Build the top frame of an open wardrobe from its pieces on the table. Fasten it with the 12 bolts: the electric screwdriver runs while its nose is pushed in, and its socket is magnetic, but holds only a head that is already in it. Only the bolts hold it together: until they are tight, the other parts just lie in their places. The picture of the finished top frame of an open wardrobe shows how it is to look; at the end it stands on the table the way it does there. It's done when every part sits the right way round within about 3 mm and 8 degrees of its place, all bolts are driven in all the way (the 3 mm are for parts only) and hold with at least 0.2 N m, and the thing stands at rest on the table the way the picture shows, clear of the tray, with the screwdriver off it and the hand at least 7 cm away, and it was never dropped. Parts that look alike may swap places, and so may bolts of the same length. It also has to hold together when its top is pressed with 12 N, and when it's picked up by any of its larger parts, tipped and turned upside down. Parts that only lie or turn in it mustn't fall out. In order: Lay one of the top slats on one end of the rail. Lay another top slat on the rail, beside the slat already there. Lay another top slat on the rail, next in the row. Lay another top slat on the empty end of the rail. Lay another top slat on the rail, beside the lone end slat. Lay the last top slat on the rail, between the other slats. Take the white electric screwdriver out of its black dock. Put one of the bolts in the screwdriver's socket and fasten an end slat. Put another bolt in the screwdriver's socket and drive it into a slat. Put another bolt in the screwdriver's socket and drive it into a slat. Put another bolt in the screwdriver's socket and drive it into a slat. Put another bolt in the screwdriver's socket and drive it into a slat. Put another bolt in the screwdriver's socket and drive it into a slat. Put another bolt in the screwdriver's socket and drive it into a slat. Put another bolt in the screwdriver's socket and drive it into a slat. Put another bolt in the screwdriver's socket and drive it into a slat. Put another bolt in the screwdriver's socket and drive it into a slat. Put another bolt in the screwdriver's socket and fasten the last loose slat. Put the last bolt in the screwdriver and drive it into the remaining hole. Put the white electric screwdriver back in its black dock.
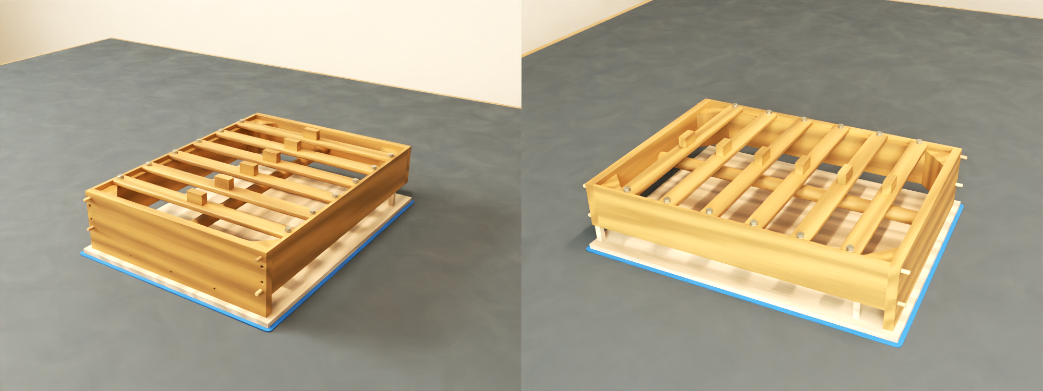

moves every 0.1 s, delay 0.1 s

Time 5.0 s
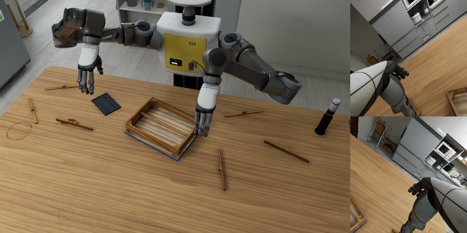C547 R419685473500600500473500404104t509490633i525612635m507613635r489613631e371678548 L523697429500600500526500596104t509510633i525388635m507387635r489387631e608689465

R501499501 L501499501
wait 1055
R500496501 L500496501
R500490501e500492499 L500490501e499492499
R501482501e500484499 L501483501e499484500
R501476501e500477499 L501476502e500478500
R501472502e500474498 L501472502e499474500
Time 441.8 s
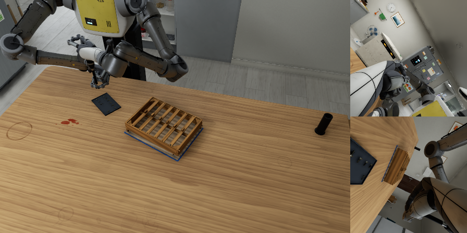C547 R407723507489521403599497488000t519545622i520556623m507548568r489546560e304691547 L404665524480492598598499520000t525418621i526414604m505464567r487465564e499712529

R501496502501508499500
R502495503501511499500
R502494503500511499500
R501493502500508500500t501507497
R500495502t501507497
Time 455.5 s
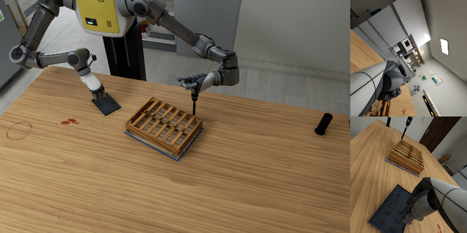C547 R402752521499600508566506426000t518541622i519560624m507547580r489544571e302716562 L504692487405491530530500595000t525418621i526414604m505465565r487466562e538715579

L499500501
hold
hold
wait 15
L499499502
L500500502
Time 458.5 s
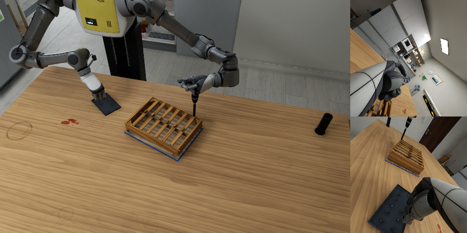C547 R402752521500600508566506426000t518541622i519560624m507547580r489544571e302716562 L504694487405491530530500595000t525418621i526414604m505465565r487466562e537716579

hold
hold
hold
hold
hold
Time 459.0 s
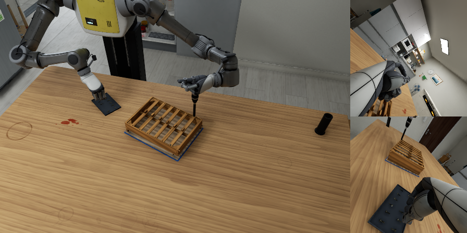C547 R402752521499600508566506426000t518541622i519560624m507547580r489544571e302716562 L504694487405491530530500595000t525418621i526414604m505465565r487466562e537716579

hold
hold
hold
hold
hold
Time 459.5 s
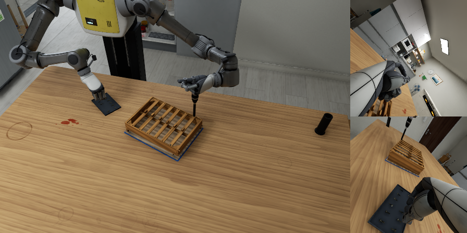C547 R402752521499600508566506426000t518541622i519560624m507547580r489544571e302716562 L504694487405491530530500595000t525418621i526414604m505465565r487466562e537716579

hold
hold
hold
hold
hold
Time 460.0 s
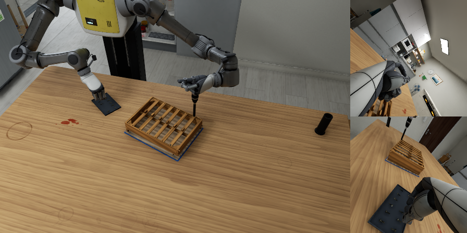C547 R402752521499600508566506426000t518541622i519560624m507547580r489544571e302716562 L504694487405491530530500595000t525418621i526414604m505465565r487466562e537716579

hold
L498499502
L498500502e501498499
L498501502
L498501501
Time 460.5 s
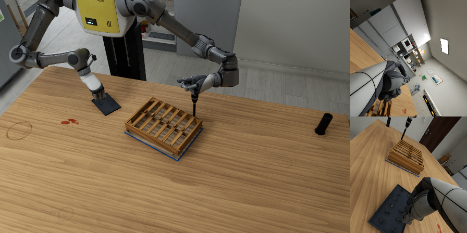C547 R402752521500600508566506426000t518541622i519560624m507547580r489544571e302716562 L504694487405492530530500595000t525418621i526414604m505465565r487466562e537716580

L498502501
hold
L499502501
L499503501
hold
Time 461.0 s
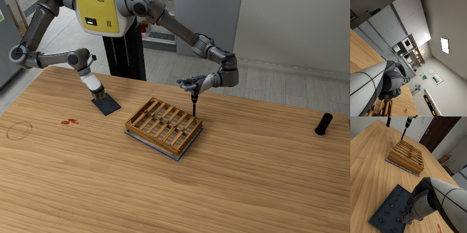C547 R402752521500600508566506426000t518541622i519560624m507547580r489544571e302716562 L504694487405493530530500595000t525418621i526414604m505465565r487466562e537716580

hold
hold
L500502501
hold
hold
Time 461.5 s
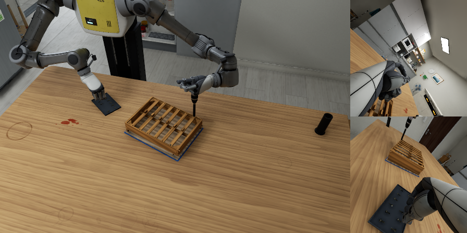C547 R402752521500600508566506426000t518541622i519560624m507547580r489544571e302716562 L504695487405493530530500595000t525418621i526414604m505465565r487466562e537716580

L500502501
hold
hold
hold
L500502501
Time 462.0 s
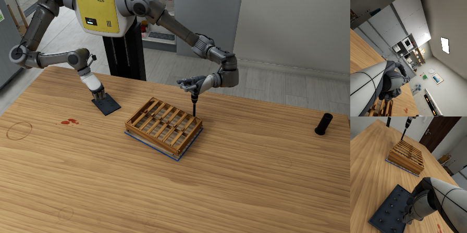C547 R402752521500600508566506426000t518541622i519560624m507547580r489544571e302716562 L504695487405493530530500595000t525418621i526414604m505465565r487466562e537716580

hold
hold
hold
L500502501
hold
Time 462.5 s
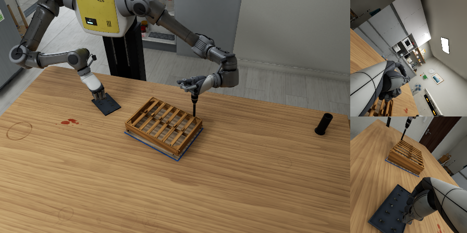C547 R402752521500600508566506426000t518541622i519560624m507547580r489544571e302716562 L504695487405493530530500595000t525418621i526414604m505465565r487466562e537716580

L500502501
hold
L500502501
hold
L500502501
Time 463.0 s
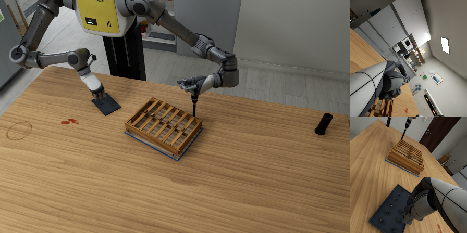C547 R402752521500600508566506426000t518541622i519560624m507547580r489544571e302716562 L504695487405493530530500595000t525418621i526414604m505465565r487466562e537716580

hold
L500502501
hold
hold
hold
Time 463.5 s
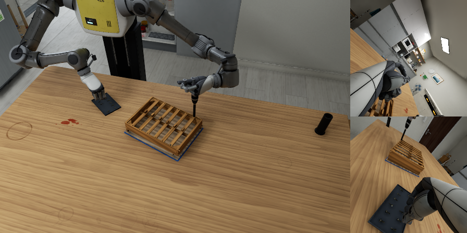C547 R402752521500600508566506426000t518541622i519560624m507547580r489544571e302716562 L504695487405493530530500595000t525418621i526414604m505465565r487466562e537716580

L500502501
hold
L499502501
L499502501
hold
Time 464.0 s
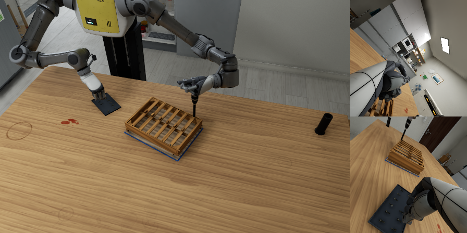C547 R402752521500600508566506426000t518541622i519560624m507547580r489544571e302716562 L504696487405493530530500595000t525418621i526414604m505465565r487466562e537716580

L500502501
hold
hold
hold
hold
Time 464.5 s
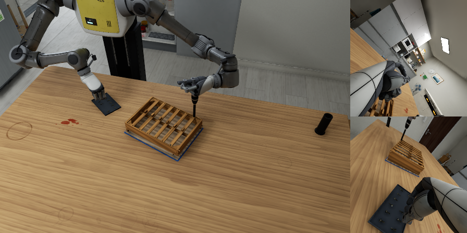C547 R402752521500600508566506426000t518541622i519560624m507547580r489544571e302716562 L504696487405493530530500595000t525418621i526414604m505465565r488466562e537716580

hold
hold
hold
hold
hold
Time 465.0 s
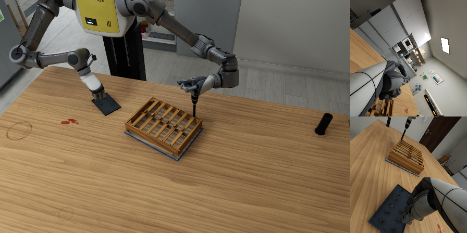C547 R402752521500600508566506426000t518541622i519560624m507547580r489544571e302716562 L504696487405493530530500595000t525418621i526414604m505465565r488466562e537716580

hold
hold
hold
hold
hold
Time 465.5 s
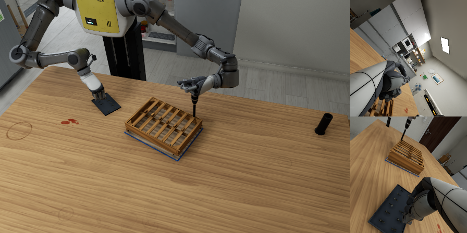C547 R402752521500600508566506426000t518541622i519560624m507547580r489544571e302716562 L504696487405493530530500595000t525418621i526414604m505465565r488466562e537716579

hold
hold
hold
hold
hold
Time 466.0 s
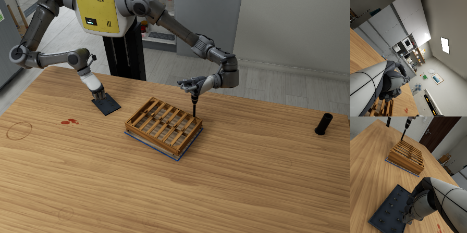C547 R402752521500600508566506426000t518541622i519560624m507547580r489544571e302716562 L504696487405493530530500595000t525418621i526414604m505465565r488466562e537716579

hold
hold
hold
hold
hold
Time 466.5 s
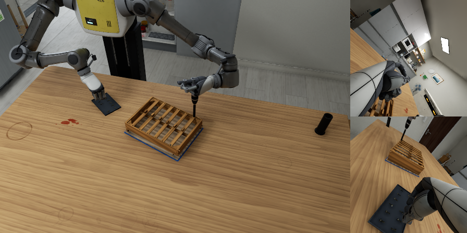C547 R402752521500600508566506426000t518541622i519560624m507547580r489544571e302716562 L504696487405493530530500595000t525418621i526414604m505465565r488466562e537716579

hold
L500500501
L500498501
L501497501
L501497501
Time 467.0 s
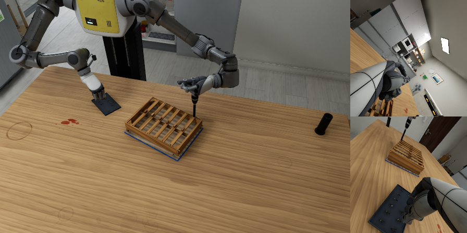C547 R402752521500600508566506426000t518541622i519560624m507547580r489544571e302716562 L504695487405493530530500595000t525418621i526414604m505465565r487466562e537716579

L501496501
L500496502
L499495502
L499494502
L499493502
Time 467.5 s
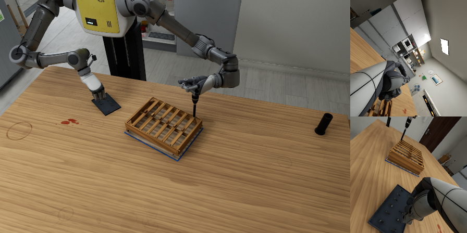C547 R402752521499600508566506426000t518541622i519560624m507547580r489544571e302716562 L505694487405491530530500595000t525418621i526414604m505466565r487466562e537716580

L499494502
hold
L500497501
hold
hold
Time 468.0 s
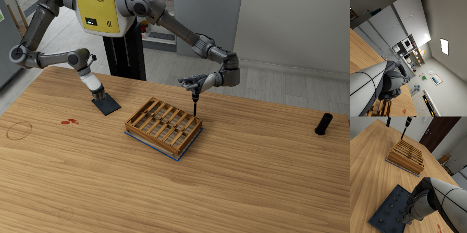C547 R402752521499600508566506426000t518541622i519560624m507547580r489544571e302716562 L505693487405491530530500595000t525418621i526414604m505466565r487466562e538715579

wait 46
R500504502
R500511502500501500500
R500517502500502500500
R500519502500503500500
R500517502
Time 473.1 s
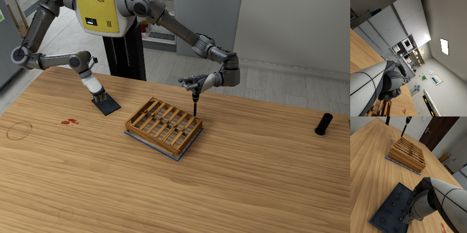C547 R402757521499600508565506424000t518541622i519560624m507547580r489544571e302719563 L505693487405491530530500595000t525418621i526414604m505466565r487466562e538715579

R500513502
R500509502
R499508501
R499505501
R499502501500501500500
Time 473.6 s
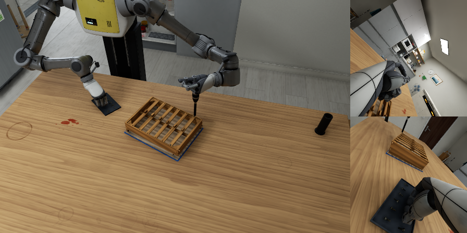C547 R403763521499600508564506424000t518541622i519560624m507547580r489544571e303723566 L505693487405491530530500595000t525418621i526414604m505466565r487466562e538715579

hold
R500499502
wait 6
R499500501
hold
R499500500
R499501501
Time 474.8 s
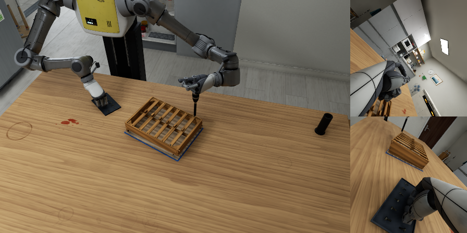C547 R403764521499600508563507423000t518541622i519560623m507547580r489544571e303723567 L505693487405491530530500595000t525418621i526414604m505466565r487466562e538715579

R499501501i500500501
R499502501
Rt500502500i500498501
Rt501504501i500497501
Ri500497501
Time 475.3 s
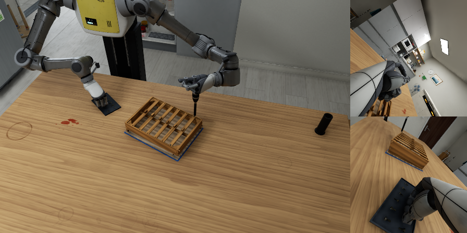C547 R403764521500600508564506423000t518541622i520559623m507547580r489544571e304723567 L505693487405491530530500595000t525418621i526414604m505466565r487466562e538715579

Rt500501500i500500501
Rt501505498i501496499m500500498r500500499
Rt501507497i501494497m500500496r500500497
Rt501506498i501495498r500500497
Rm500500497r500500497e506511508
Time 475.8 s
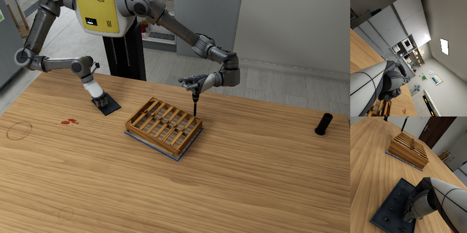C547 R403764521500600508563506423000t519544622i520556623m507547578r489544570e303724567 L505693487405491530530500595000t525418621i526414604m505466565r487466562e538715579

Rt500505498m500500497r500500497
Rm500500497r500500497
Rm500500497r500501497
Rm500501497
Rr500501498
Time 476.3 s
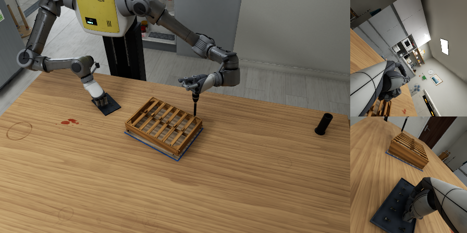C547 R403764521500600508564506423000t519544622i520556623m507547573r489544565e305726569 L505693487405491530530500595000t525418621i526414604m505466565r487466562e538715579

Rr500501499
hold
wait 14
R499498502 L498495501
R499490501 L496488501
R500482500497498502500 L489483501500501500500
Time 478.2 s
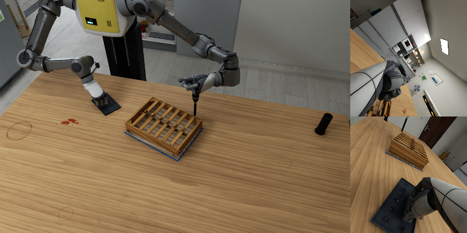C547 R403764521500600508564507423000t519544622i520556623m507548571r489545563e305726569 L505692487405491530530500595000t525418621i526414604m505466565r487466562e538715579

R501479498492494507500t501506498m500500499r500500499 L475485500500505501500
R503481497487491512500i500495497m500500498r500501498 L462491498501509503500
R504482496484489515500 L452495497501512503500
R505482496482487516500m500501498 L448495498502512503500e487506478
R504483496480487515500r500500499 L446493502501512503500
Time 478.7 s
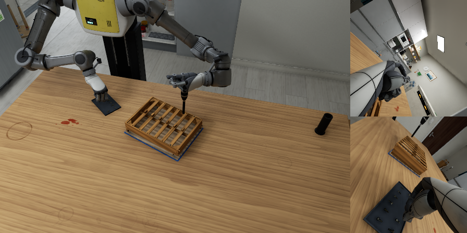C547 R403755519485598491571505430000t519544623i520556623m507548569r489546561e308719561 L491687486409487540541500591000t525418621i526414604m505466565r487466562e535716574

R503484496479487514500 L446491504501512503500
R502484497479487514500 L447489506501513502500
R503484496479487513500e505482486 L447488507501513501500
R503485496478487511500 L448487509500513501500
R502486495477487510500 L448486512499513501500e484501476
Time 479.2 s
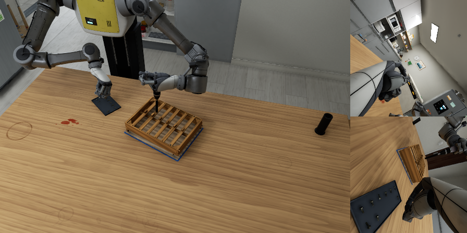C547 R405746515468582452585502447000t519545623i520556623m507549568r489546560e312710553 L464683488422481560561500580000t525418621i526414604m505466565r487466562e527719562

R501486495477487509500 L449485515499513500500
R501486495477487508500 L450484517499512499500
R501486495476487507500e492489497 L450483519499512499500
R500487495476487506500 L451483521499513500500
R499486495476487505500 L453482524498513499500
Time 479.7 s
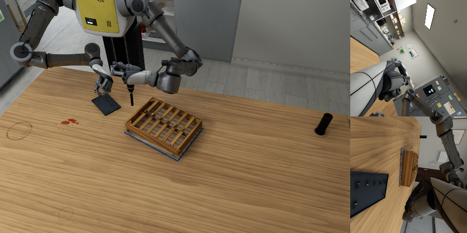C547 R406738511473549417595498468000t519545623i520556623m507549568r489546560e310705551 L439676496438480576577501563000t525418621i526414604m505466565r487466561e518720551

R499485496479488504500 L455481526497513499500
R500481497487492502500e492486497 L456481529497513498500
R500479498494497501500 L458482531497513498500
R500478500 L460482533497513497500
R500483501 L463483534496513497500
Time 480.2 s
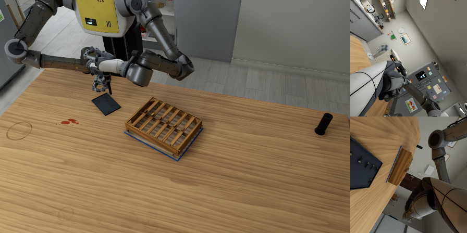C547 R407728508485521403599497484000t519545623i520556623m507549568r489546560e306699550 L417667509459484590591502542000t525418621i526414604m505466565r487466561e507719538

R499489501 L466486533496513497500
L473492527496510498500
R499499501 L483501518498505499500
Rt500506497 L493507510
Rt500506497 L498505505499500500500
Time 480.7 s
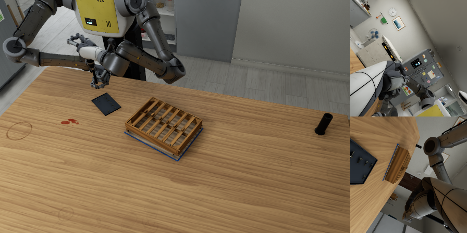C547 R406724508485521403599497484000t519545623i520556623m507549568r489546560e305697549 L403663524476490597597500524000t525418621i526414604m505466565r487466561e496717530

Rt500506497
Rt500506498 L499499501
Rt500506498
Rt500506498
Rt500505497
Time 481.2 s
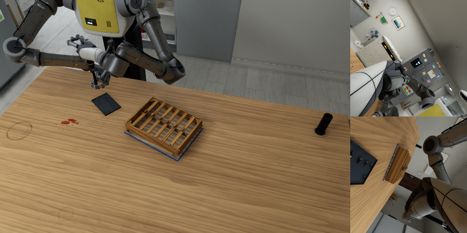C547 R407724508485521403599497484000t519545623i520556623m507549568r489546560e305697549 L403665524476490597597501524000t525418621i526414604m505466565r487466561e496718531

Rt500505497
Rt500505497
Rt500506498
Rt500506498
Rt500506498
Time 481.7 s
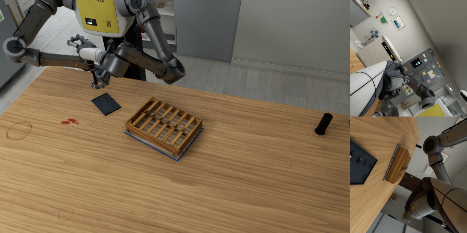C547 R407724508485521403599497484000t519544622i520556623m507549568r489546560e305697549 L403665524476490597597501524000t525418621i526414604m505466565r487466561e496718531

Rt500506498
Rt500506498
Rt500505498
Rt500505497
Rt500505497
Rt500505498
Rt500506498
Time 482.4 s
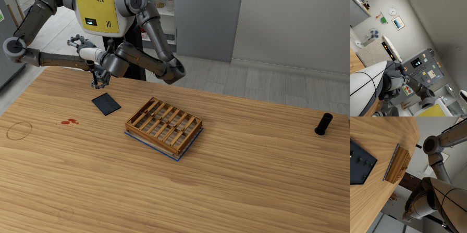C547 R407724508485521403599497484000t519544622i520556623m507549568r489546560e305697549 L403665524476490597597501524000t525418621i526414604m505466565r487466561e496718531

Rt500506498
Rt500506498
Rt500505498
Rt500505497
Rt500505497
Rt500506498
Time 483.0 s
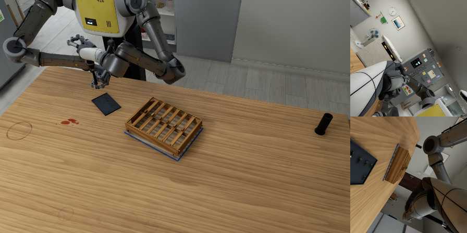C547 R407724508485521403599497484000t519545622i520556623m507549568r489546560e305697549 L403665524476490597597501524000t525418621i526414604m505466565r487466561e496718531

Rt500506498
Rt500506498
Rt500505498
Rt500505498
Rt500505498
Rt500505498
Rt500505498
Rt500505498
Rt500505498
Rt500505498
R499499501500497500500t500505498 L500499502499503500500
R498499502500492500500t500505498e485487503 L502499502499508500500
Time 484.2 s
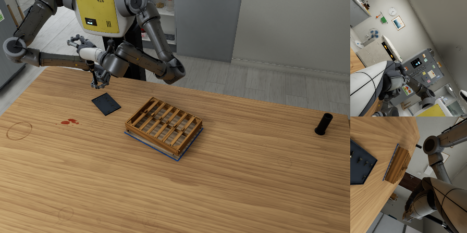C547 R407724508485521403599497484000t519545622i520556623m507549568r489546560e305697549 L403665524477490597597501524000t525418621i526414604m505466565r487466561e496718531

R497499501500488500500t499505498 L503500503499511500500
R497499501500487499500t499505498 L503500503499512500500
R498500501500491499500t499505498 L502500502499510500500
R499499501500495500500t499505498
Rt499505498
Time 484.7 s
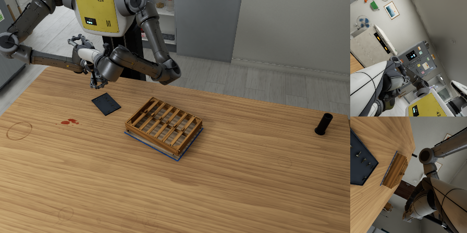C547 R406724508502521402600497501000t519545622i520556623m507549568r489546560e297692551 L405665525493490599600501507000t525418621i526414604m505466565r487466561e491716528

Rt499505498
Rt499505498
Rt499505497
Rt499505497
Rt499506498
Rt499506498
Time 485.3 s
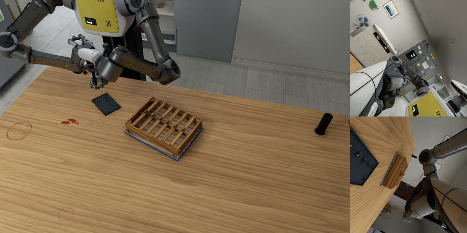C547 R406724508503521402600497502000t519544622i520556623m507549568r489546560e297691552 L405665525494490599600501506000t525418621i526414604m505466565r487466561e490716527

Rt499506498
Rt499505498
Rt499505498
Rt499506498
Rt499506498
Rt499505497i501494497
Rt499505497
Rt499505497
